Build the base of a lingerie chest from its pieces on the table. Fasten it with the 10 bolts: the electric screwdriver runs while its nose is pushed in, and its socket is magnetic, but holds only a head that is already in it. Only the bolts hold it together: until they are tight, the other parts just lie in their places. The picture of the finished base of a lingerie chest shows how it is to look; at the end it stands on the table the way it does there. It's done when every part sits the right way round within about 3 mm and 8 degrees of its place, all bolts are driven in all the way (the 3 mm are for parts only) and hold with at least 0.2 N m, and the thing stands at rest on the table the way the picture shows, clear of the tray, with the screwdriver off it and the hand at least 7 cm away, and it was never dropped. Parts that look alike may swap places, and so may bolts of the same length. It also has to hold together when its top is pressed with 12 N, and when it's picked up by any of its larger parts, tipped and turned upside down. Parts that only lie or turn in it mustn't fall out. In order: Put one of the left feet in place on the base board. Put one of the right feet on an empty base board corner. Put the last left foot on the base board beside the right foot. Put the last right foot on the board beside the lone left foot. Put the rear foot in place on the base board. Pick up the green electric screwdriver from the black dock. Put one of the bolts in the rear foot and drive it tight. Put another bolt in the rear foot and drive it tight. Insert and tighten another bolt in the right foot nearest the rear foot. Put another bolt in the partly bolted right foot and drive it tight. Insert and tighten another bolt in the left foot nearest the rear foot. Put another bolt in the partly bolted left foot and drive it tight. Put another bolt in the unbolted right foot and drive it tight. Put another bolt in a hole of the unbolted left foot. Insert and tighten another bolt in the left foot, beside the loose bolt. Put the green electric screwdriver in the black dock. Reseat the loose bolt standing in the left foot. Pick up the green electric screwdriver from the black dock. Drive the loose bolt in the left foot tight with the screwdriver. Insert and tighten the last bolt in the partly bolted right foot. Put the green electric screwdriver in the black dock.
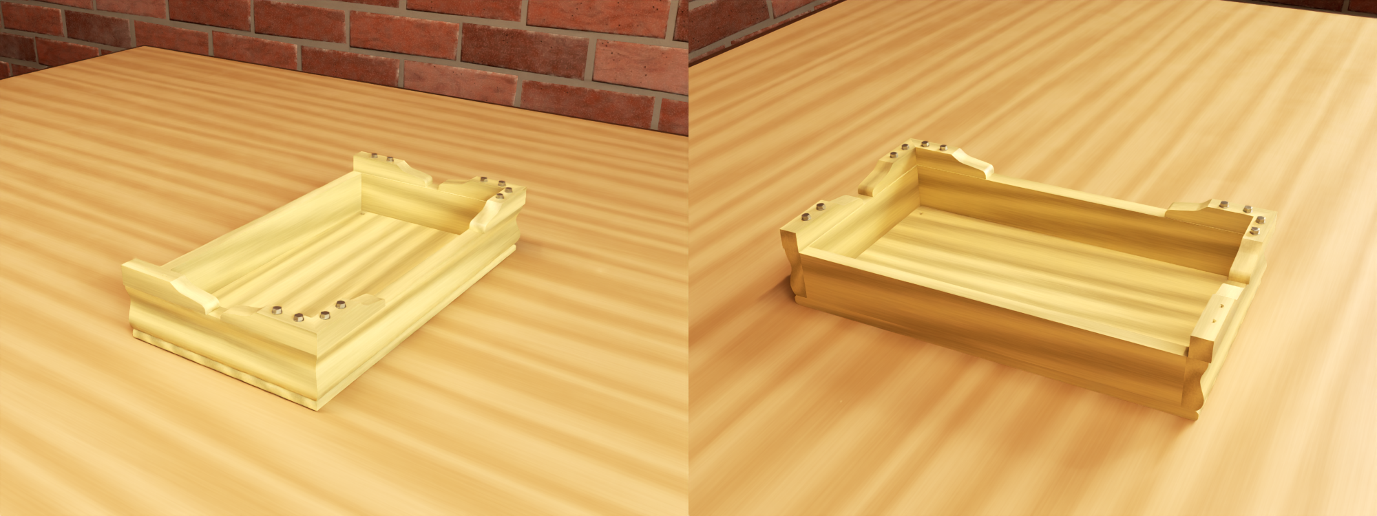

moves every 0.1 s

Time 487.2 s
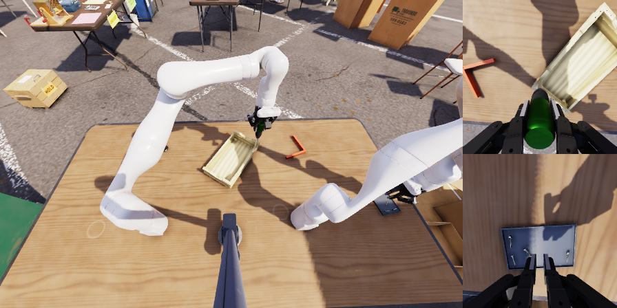C557 R686690310499600500487500599012e636550320 L534652380500600500401500489032e459573357

hold
L500506500
hold
hold
L500506500
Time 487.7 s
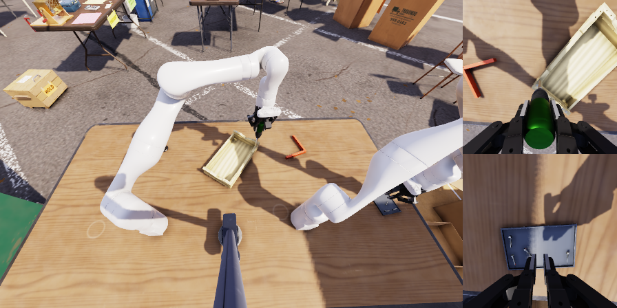C557 R686690310499600500487500599012e636550320 L534652381500600500401500489032e459573357

hold
hold
L500506500
hold
L500506500
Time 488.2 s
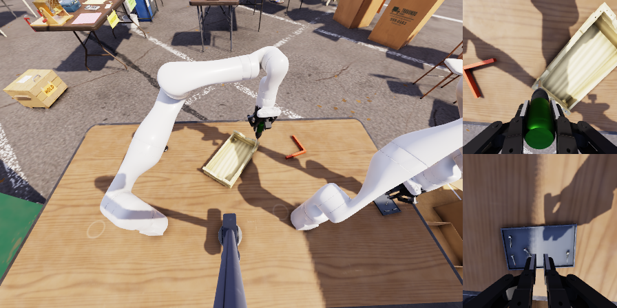C557 R686690310499600500487500599012e636550320 L534652381500600500401500489032e459573357

hold
L500506500
hold
L500506500
hold
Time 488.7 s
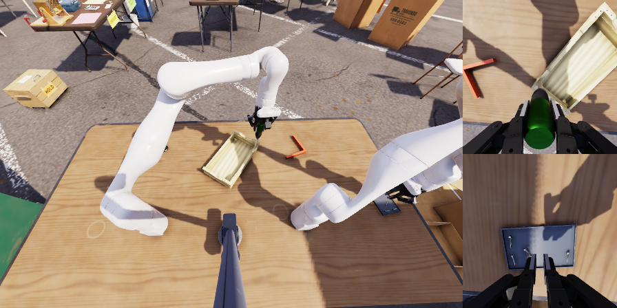C557 R686690310499600500487500599012e636550320 L534652381500600500401500489032e459573357

L500506500
hold
hold
L500506500
hold
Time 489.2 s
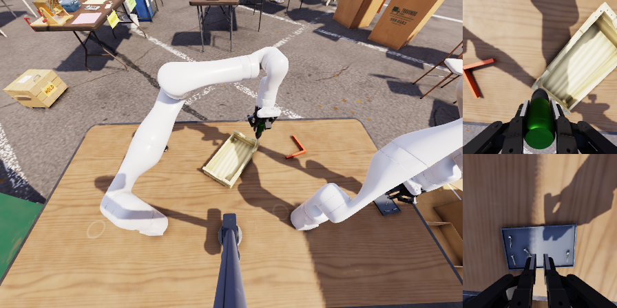C557 R686690310499600500487500599012e636550320 L534652381500600500401500489032e459574357

hold
L500506500
hold
hold
L500506500
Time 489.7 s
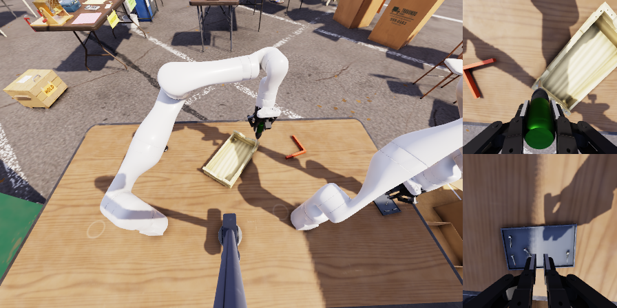C557 R686690310499600500487500599012e636550320 L534653381500600500401500489032e459574357

hold
hold
L500506500
hold
hold
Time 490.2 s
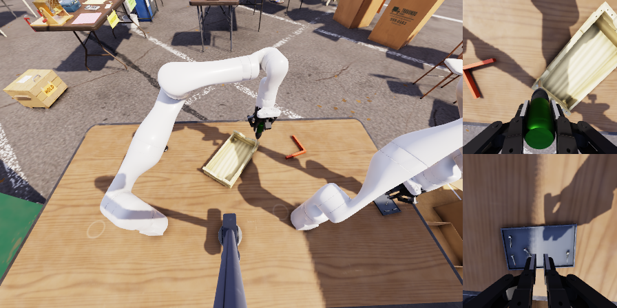C557 R686690310499600500487500599012e636550320 L534653381500600500401500489032e459574357

L500506500
hold
L500506500
hold
hold
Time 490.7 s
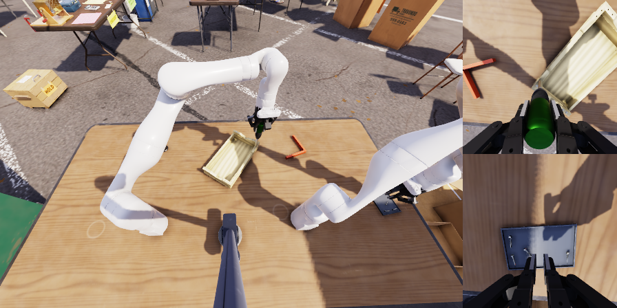C557 R686690310499600500487500599012e636550320 L534653381500600500401500489032e459574357

L500506500
hold
hold
hold
hold
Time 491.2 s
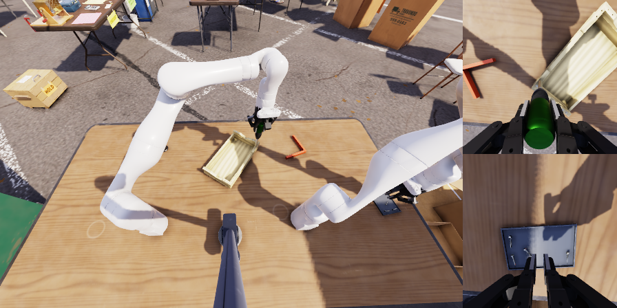C557 R686690310499600500487500599012e636550320 L534653381500600500401500489032e459574357

hold
L500506500
hold
hold
hold
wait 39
